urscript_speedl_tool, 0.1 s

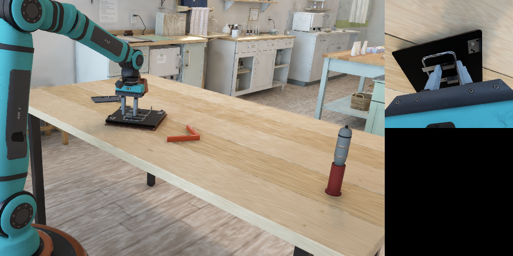R -232 488 1580, -1 100 -2, -99 -1 15, 37. Base. Camera 1297, 2 32 95, 100 -7 0

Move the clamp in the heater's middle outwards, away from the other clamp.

speedl(in_tool([-0.041, 0.001, -0.052, 0.00, 0.00, 0.00]), a=5)
rq_move(154)
set_base([0.000, 0.000, 0.00])
